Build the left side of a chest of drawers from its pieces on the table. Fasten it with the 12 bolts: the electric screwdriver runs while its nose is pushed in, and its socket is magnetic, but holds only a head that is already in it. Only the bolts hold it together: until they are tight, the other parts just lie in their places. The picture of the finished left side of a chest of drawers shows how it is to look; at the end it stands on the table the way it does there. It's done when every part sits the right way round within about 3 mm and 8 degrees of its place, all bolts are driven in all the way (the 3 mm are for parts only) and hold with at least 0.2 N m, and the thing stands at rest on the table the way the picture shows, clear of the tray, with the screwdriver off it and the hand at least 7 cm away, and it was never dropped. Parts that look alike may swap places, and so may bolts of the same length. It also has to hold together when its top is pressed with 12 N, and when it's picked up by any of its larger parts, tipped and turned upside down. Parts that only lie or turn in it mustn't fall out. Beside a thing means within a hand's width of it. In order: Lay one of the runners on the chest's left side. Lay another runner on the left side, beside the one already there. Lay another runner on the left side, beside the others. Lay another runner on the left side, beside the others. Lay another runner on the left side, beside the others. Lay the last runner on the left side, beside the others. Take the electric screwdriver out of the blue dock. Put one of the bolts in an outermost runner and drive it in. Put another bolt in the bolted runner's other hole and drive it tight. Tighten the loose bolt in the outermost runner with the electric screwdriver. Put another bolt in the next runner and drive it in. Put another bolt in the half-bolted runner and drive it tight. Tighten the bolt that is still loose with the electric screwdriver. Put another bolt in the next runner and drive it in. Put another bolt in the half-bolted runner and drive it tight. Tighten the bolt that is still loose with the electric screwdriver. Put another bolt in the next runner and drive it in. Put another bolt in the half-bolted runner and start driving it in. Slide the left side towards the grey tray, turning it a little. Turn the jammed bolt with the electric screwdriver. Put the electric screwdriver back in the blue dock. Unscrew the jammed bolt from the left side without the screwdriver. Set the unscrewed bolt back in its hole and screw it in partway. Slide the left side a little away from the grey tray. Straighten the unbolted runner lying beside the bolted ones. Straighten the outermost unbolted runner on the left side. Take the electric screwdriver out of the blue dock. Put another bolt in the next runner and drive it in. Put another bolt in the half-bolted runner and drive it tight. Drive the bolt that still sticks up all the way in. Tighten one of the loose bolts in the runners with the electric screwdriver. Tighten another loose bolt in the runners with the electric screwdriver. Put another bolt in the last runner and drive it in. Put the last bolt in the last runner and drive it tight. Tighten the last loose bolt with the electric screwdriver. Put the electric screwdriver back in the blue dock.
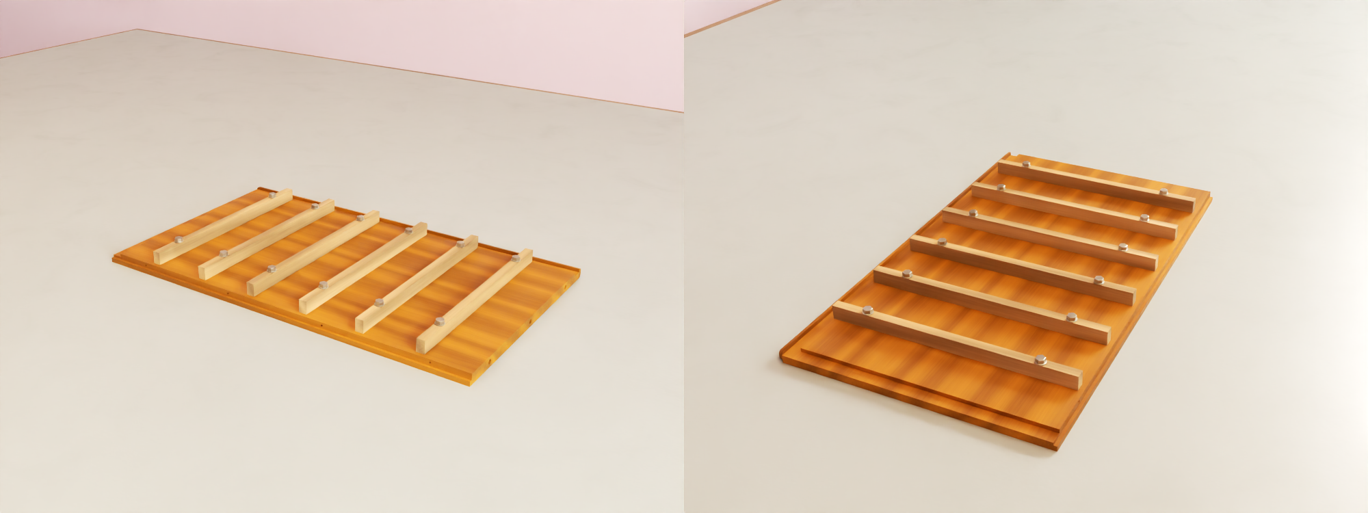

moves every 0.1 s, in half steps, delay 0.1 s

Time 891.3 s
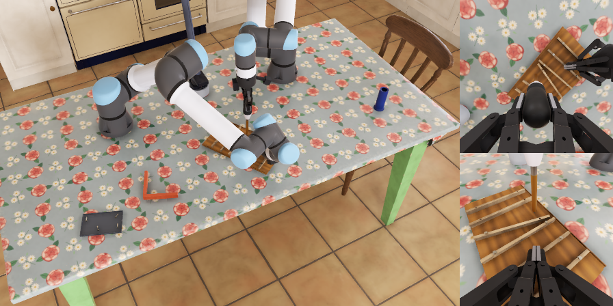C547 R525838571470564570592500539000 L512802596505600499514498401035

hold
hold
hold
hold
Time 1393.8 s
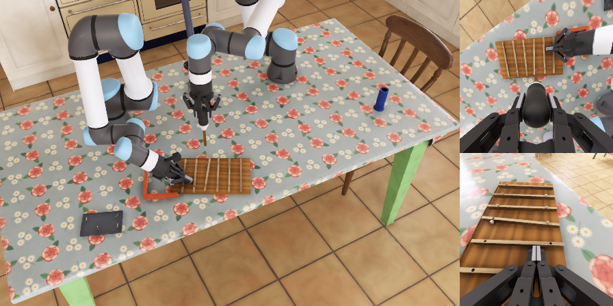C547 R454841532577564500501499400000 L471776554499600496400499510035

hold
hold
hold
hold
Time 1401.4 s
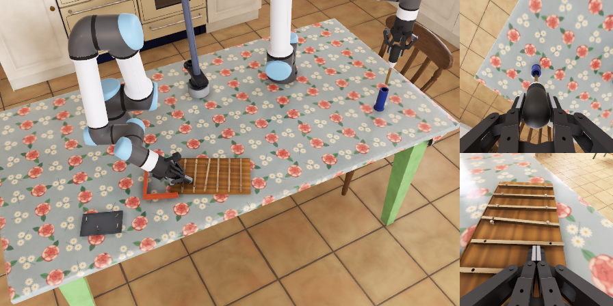C547 R454841532577564500501499400000 L664772640498600495411500546035

L501526498
L500530500
L500536500
L500544500
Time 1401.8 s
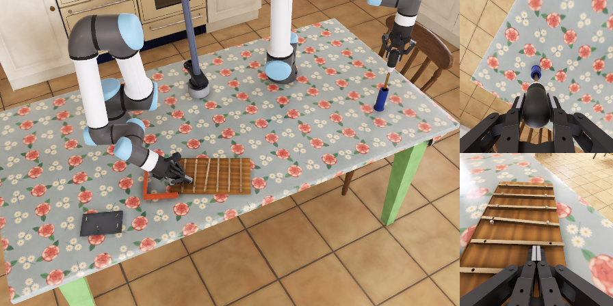C547 R454841532577564500501499400000 L664779640498600495411500546035

L500556500
L500564500
L500566500
L500558500
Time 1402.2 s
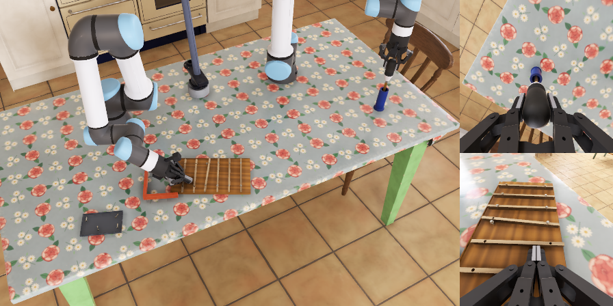C547 R454841532577564500501499400000 L664791640498600495411500546035

L498542499
L498524499
L499514502
L502508501
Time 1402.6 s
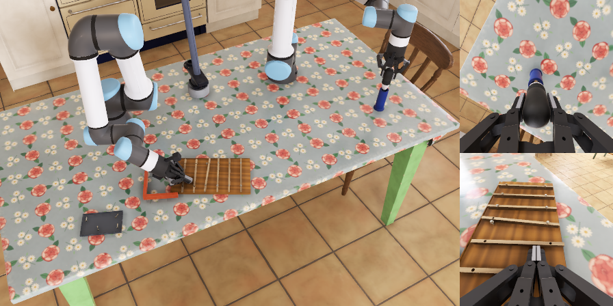C547 R454841532577564500501499400000 L664801640498600495411500546035

L500506500
L498506499
L500506500
L500506500
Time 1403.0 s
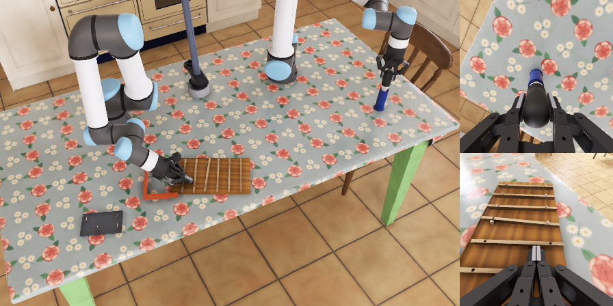C547 R454841532577564500501499400000 L664803640498600495411500546035

L500504500
hold
hold
hold
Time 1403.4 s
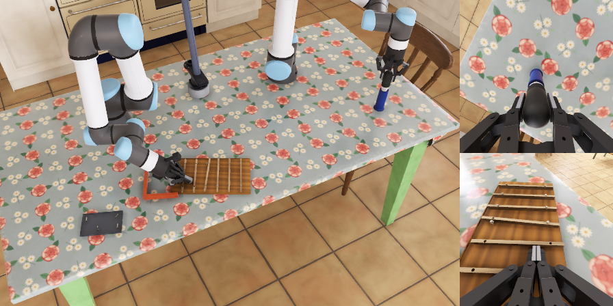C547 R454841532577564500501499400000 L664804640498600496411500546035

hold
L498500499
hold
hold
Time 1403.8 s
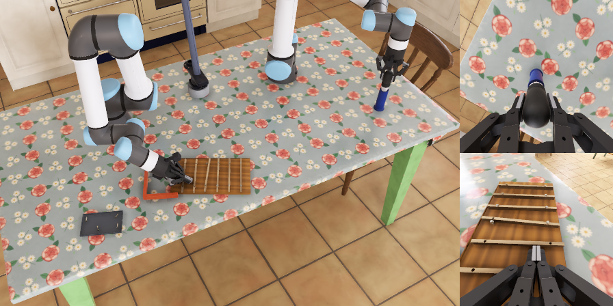C547 R454841532577564500501499400000 L664804640498600496411501546035

hold
hold
hold
hold
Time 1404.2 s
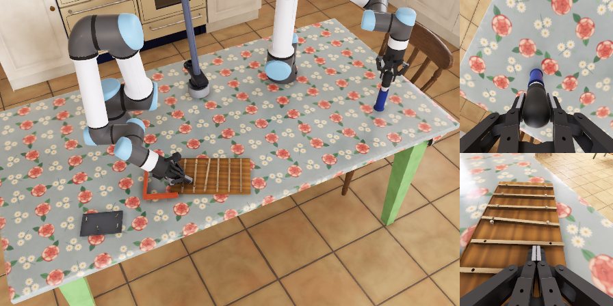C547 R454841532577564500501499400000 L664804640499600496411501546035

hold
L498502499499500502525
hold
hold
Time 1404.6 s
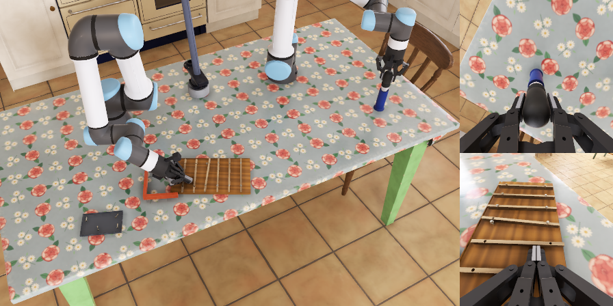C547 R454841532577564500501499400000 L664804640498600496411501546046

hold
hold
hold
L500498500
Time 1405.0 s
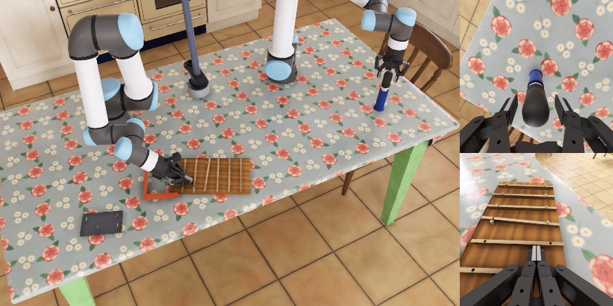C547 R454841532577564500501499400000 L664805640498600495411500546061

L500488500
L500474500
L500456500
L500444500
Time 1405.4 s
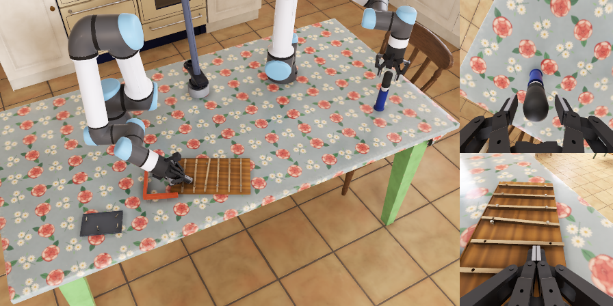C547 R454841532577564500501499400000 L664802640498600495411500546061

L500440500
L500446500
L500460500
L500474500
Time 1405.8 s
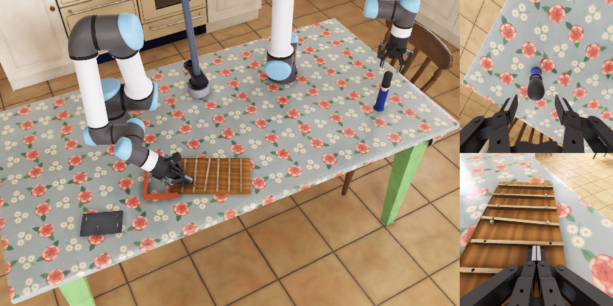C547 R454841532577564500501499400000 L664789640498600495411501546061

L500488500
hold
hold
hold
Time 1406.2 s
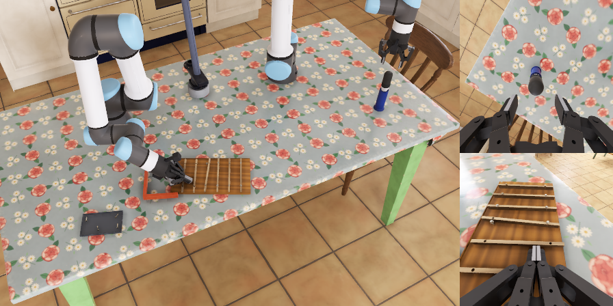C547 R454841532577564500501499400000 L664786640498600495411500546061

hold
hold
hold
hold
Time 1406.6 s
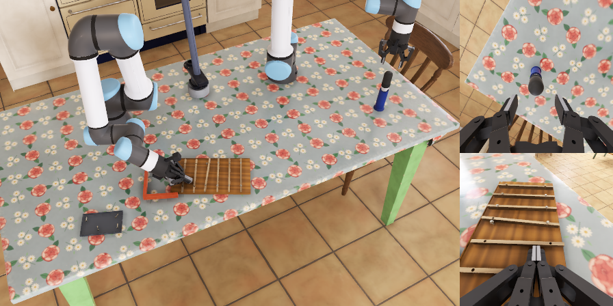C547 R454841532577564500501499400000 L664786640498600495411500546061

hold
hold
hold
hold
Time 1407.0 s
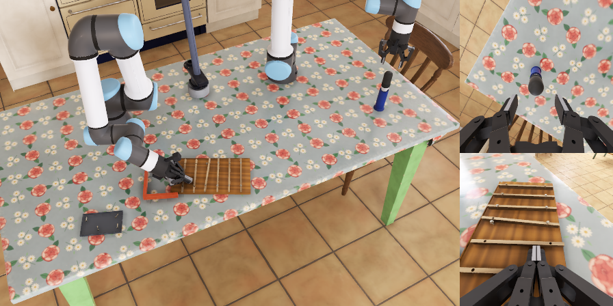C547 R454841532577564500501499400000 L664786640498600495411500546061

hold
hold
hold
hold
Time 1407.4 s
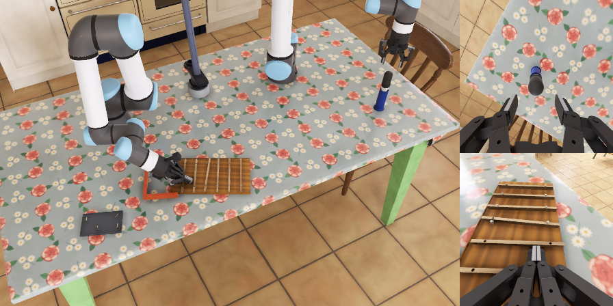C547 R454841532577564500501499400000 L664786640498600495411500546061

hold
hold
hold
hold
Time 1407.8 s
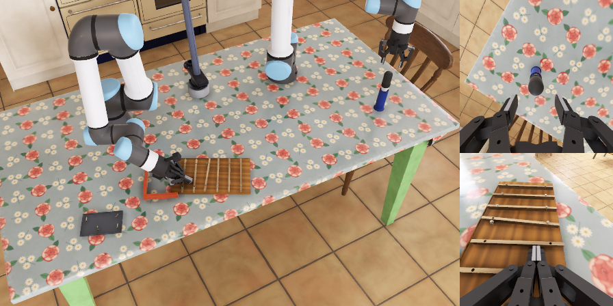C547 R454841532577564500501499400000 L664786640498600495411500546061

hold
hold
hold
hold
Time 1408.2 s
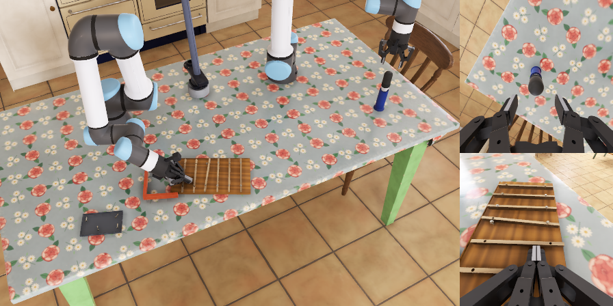C547 R454841532577564500501499400000 L664786640498600495411500546061

hold
hold
hold
hold
